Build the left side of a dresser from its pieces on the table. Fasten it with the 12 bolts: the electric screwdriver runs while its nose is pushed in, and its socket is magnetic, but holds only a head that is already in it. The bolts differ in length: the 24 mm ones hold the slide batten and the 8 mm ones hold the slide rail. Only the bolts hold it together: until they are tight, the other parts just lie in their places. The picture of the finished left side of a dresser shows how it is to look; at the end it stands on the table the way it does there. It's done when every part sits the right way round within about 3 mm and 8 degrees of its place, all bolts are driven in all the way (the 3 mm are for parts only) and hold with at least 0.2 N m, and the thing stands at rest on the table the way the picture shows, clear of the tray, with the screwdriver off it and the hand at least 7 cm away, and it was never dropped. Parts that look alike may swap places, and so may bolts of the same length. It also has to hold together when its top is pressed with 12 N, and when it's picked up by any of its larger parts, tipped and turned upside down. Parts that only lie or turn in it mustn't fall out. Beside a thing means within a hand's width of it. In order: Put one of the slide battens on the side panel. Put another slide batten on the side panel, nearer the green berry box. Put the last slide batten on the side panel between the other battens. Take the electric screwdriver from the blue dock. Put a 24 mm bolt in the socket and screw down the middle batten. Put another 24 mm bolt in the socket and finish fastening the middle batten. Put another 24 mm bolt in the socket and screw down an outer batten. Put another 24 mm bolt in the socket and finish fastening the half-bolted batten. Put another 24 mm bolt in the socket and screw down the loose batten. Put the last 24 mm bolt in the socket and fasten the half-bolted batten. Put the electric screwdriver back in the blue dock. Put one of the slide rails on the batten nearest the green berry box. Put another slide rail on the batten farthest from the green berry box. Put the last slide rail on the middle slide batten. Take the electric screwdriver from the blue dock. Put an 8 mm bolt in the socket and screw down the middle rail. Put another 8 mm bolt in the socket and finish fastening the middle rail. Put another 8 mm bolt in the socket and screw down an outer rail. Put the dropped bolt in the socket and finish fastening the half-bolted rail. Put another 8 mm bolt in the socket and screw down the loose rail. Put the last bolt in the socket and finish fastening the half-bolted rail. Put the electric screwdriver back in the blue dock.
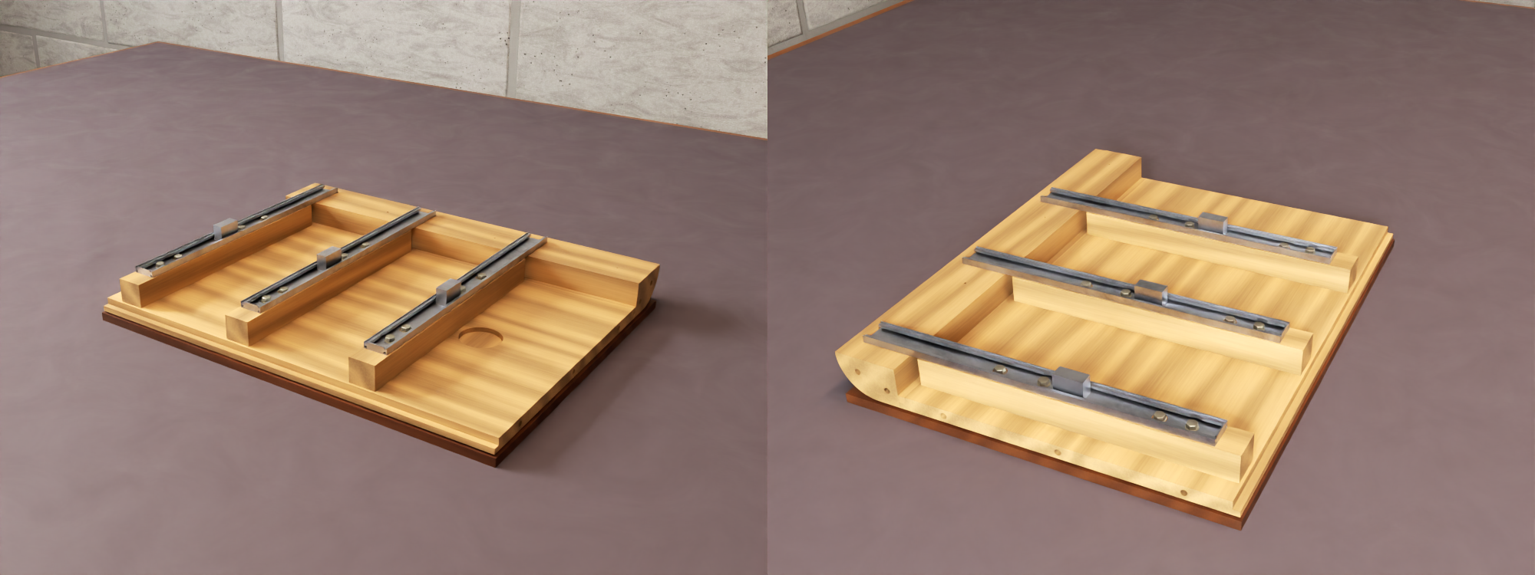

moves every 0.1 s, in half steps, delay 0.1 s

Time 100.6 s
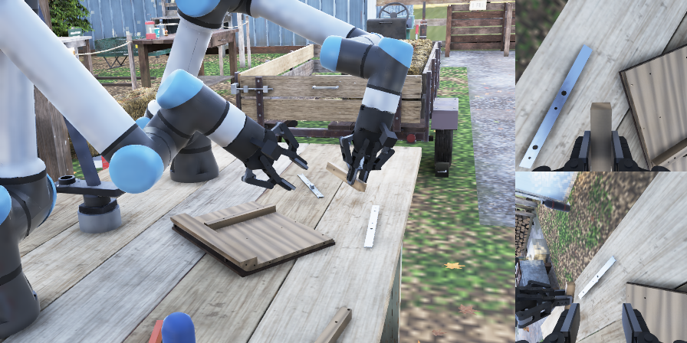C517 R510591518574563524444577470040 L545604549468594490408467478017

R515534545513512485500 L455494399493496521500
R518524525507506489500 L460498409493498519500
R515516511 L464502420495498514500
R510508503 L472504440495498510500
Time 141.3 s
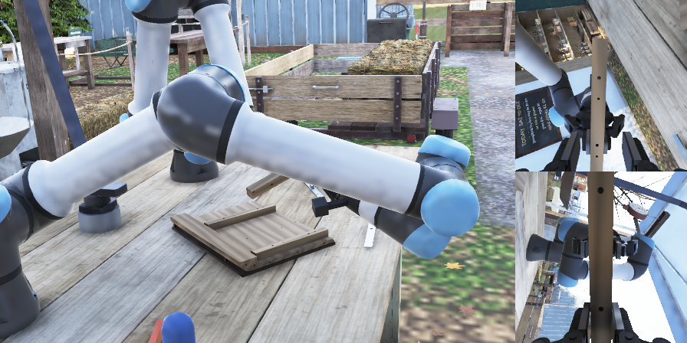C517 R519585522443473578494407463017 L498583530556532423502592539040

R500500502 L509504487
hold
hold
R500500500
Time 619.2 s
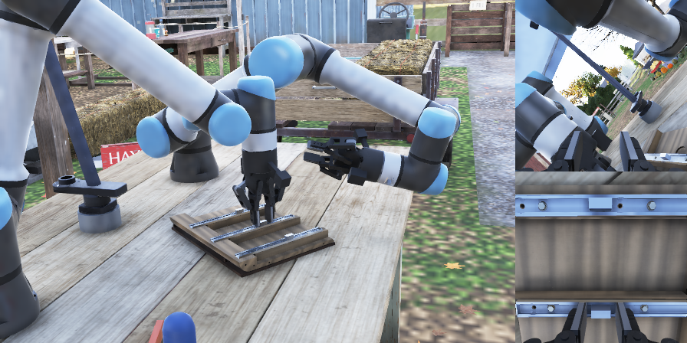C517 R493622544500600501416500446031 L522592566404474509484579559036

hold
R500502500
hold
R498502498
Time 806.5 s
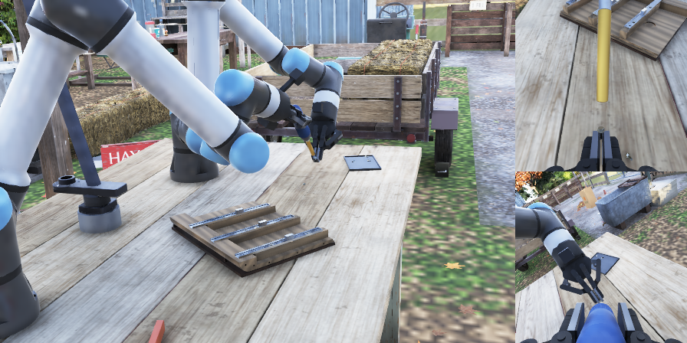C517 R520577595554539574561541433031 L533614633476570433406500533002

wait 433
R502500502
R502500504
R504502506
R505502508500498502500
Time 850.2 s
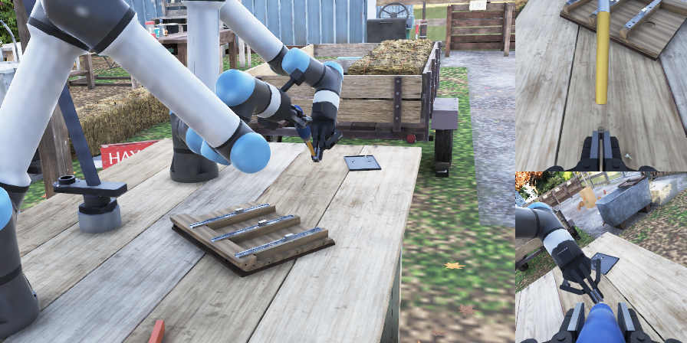C517 R521578596554539574561541433031 L533614633476570433406500533002

R507504510
R507502508500498502500
R504502506
R502502504
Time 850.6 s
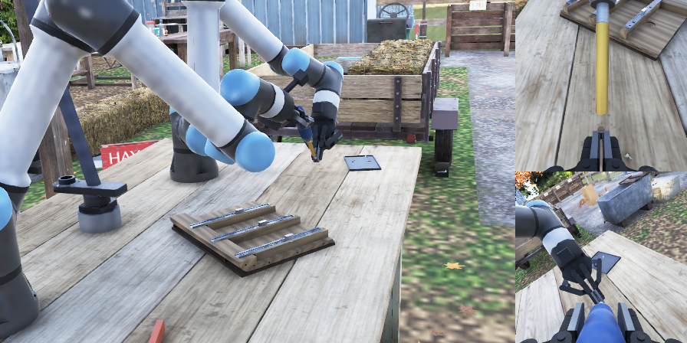C517 R522578598553540575562542434031 L533614633476570433406500533002

L500502498
hold
L500500500
hold
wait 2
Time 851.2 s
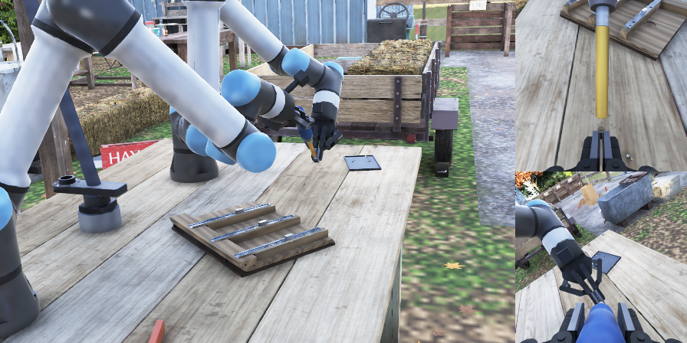C517 R522579598553541575562542434031 L533614633476570433406500533002

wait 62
R502502502
R502504504
R502506506
R503506508 L500498500
R505508508
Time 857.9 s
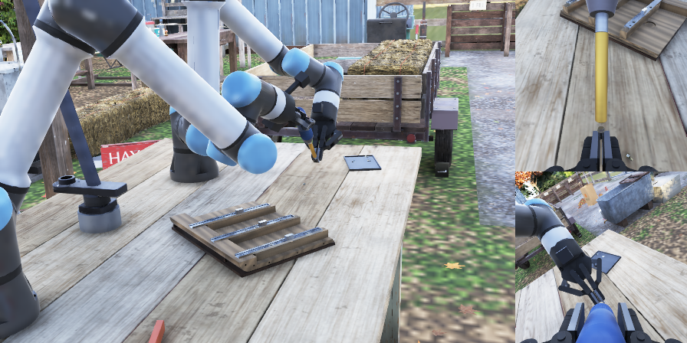C517 R523580599553541575562542434031 L533614633476570433406500533002

R502508506
R502506504
R502504504
R502504506 L498500500500500500500
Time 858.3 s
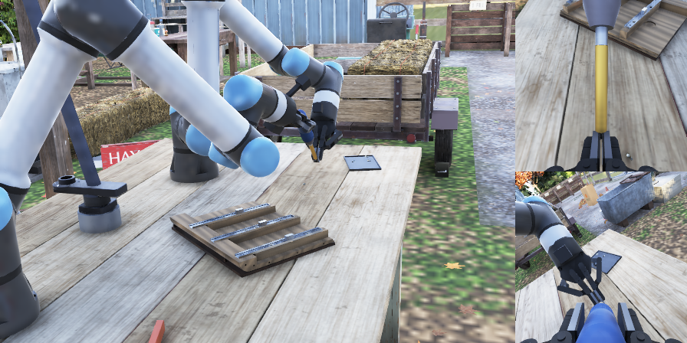C517 R523581600553540575562542434031 L533614633476570433406500533002

R500506506
R500506504
R502506504
R502506506
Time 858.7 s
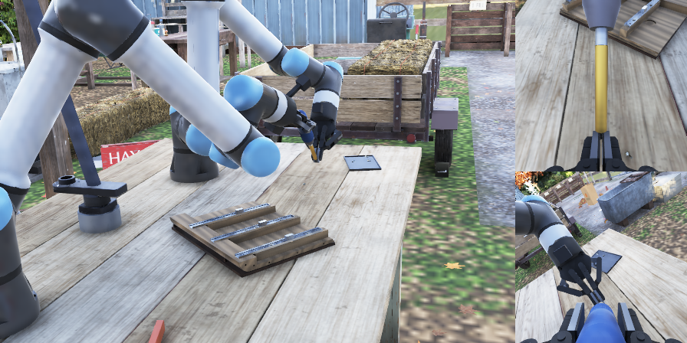C517 R523582601553540575562542434031 L533615633476571434406500533002

hold
R500506506 L500496496
R502508506
hold
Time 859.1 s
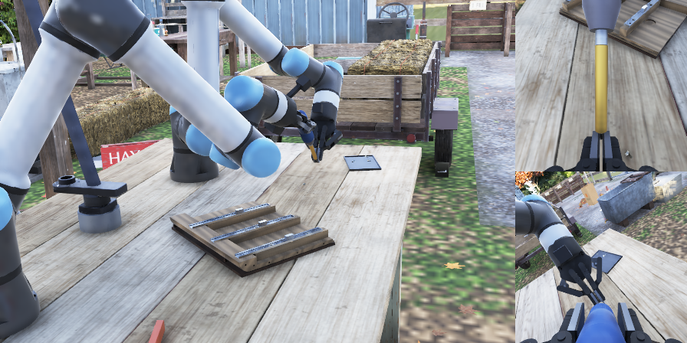C517 R523582601553540575562542434031 L533615633476571434406500534003

hold
R500504502
R498502500
R498500498
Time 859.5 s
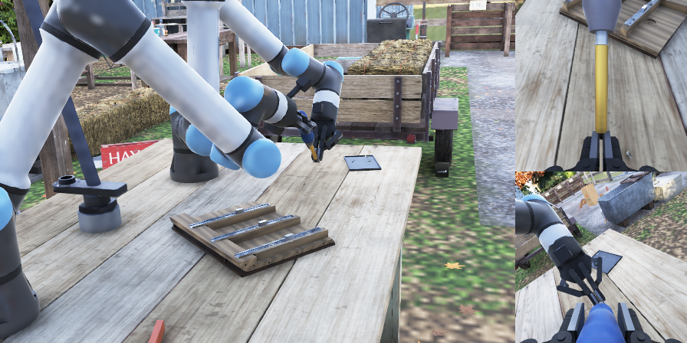C517 R523582601553540575562542434031 L534615633476571434406500534002

R498498498
R500498498
hold
hold
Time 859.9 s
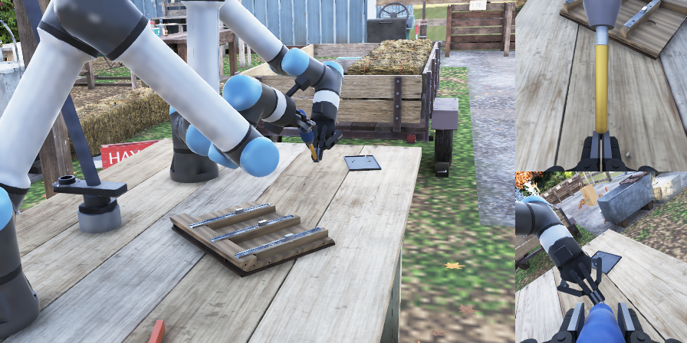C517 R523581600553540575562542434031 L533614633476571433406500534002

hold
hold
hold
hold
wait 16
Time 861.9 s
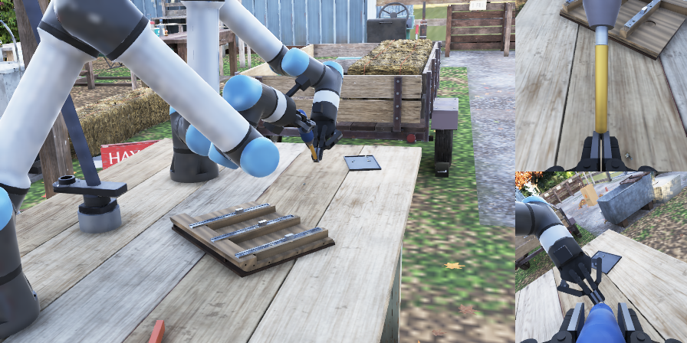C517 R523581600553540575562542434031 L533614633476571433406500534002

hold
hold
hold
hold
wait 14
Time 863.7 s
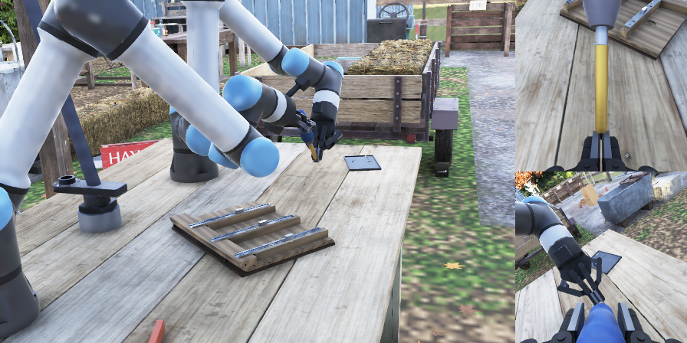C517 R523581600553540575562542434031 L533614633476571433406500534002

hold
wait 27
L500500498500500500514
L500500498500500500508
L498500500
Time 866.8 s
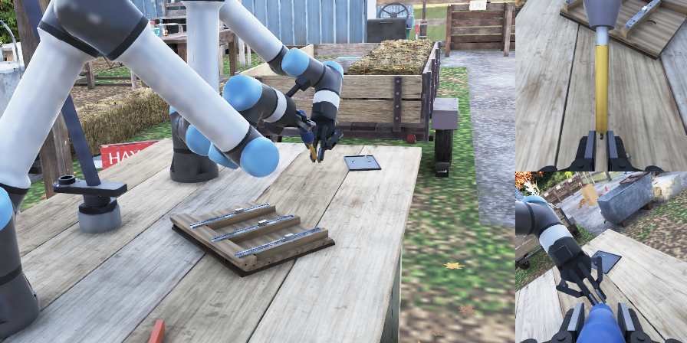C517 R523582600553541575562542434031 L533614632476571433406500534022

hold
hold
L500496502
L500492506
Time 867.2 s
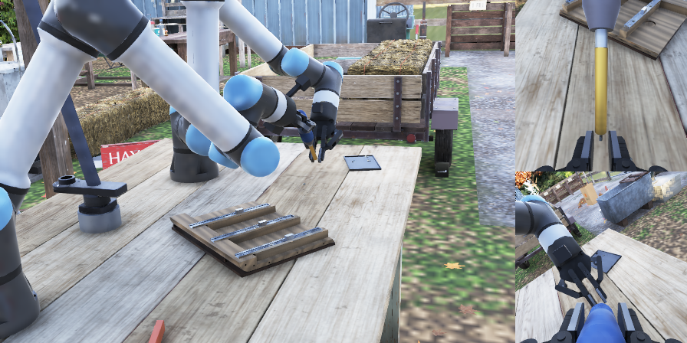C517 R523582601553541575562542434031 L533614633476571433406500533014

R498496496500500500500 L503488512
R497492492 L505484516
R495480482496500502500 L505484516
R490468471490500503500 L505486512
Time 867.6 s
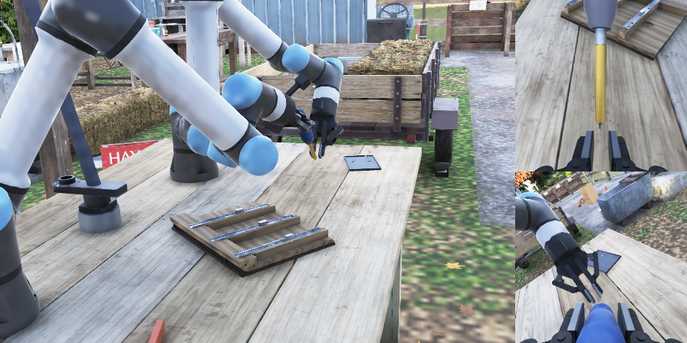C517 R523581599553541574562542433031 L534611635477571433406500533014

R487452453480500505500 L502492506
R482444439471500510500
R477442427465500512500
R474450418459502515500
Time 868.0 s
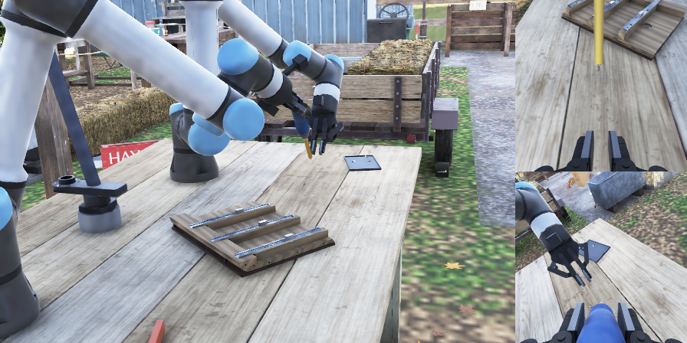C517 R519570588550556567560533427031 L534610637476571433406500533014

R473468408455502517500
R471486402451500517500
R475512405453500515500
R478532415457500515500
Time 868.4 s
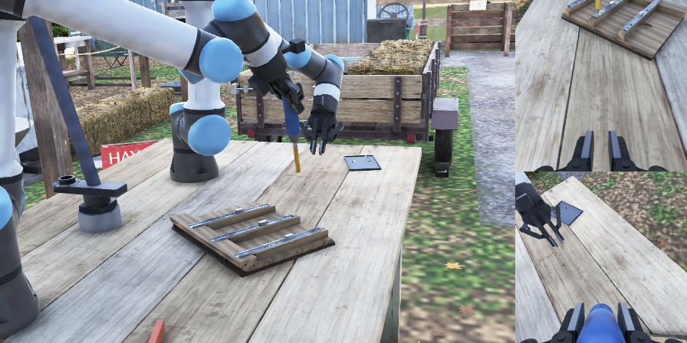C517 R513566568541580543557514419031 L534610636476571433406500533014

R485546435467500512500
R491546455476500508500
R494538474486502505500
R497526490
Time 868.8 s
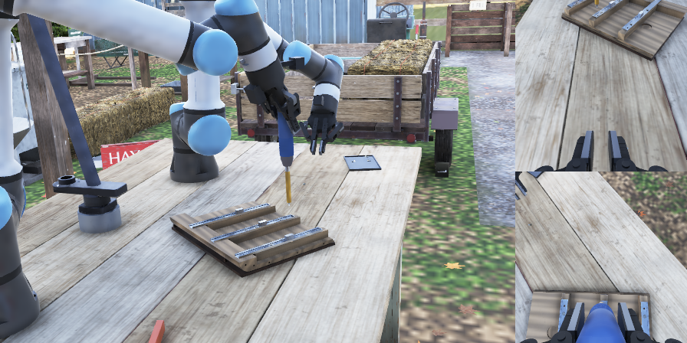C517 R510575555535590525556501417031 L534610636476571433406500533014

R500514498498500500500
hold
hold
hold
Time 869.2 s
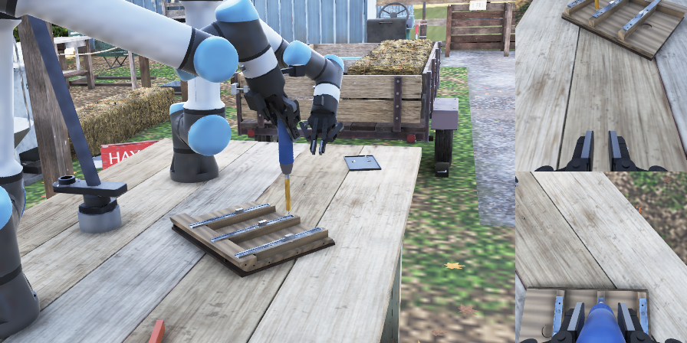C517 R510578555534591523556500417031 L534610636476571433406500533014

hold
hold
hold
hold
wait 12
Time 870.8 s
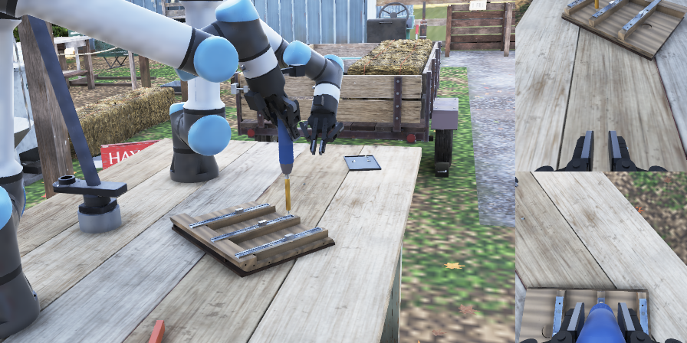C517 R510578555534591523556500417031 L534610636476571433406500533014

hold
hold
hold
hold
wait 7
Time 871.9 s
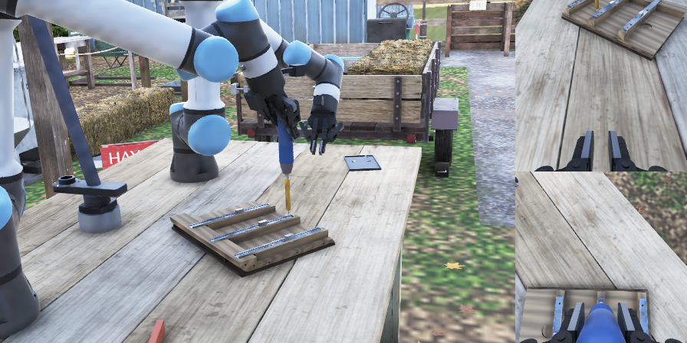C517 R510578555534591523556500417031 L534610636476571433406500533014

hold
hold
hold
hold
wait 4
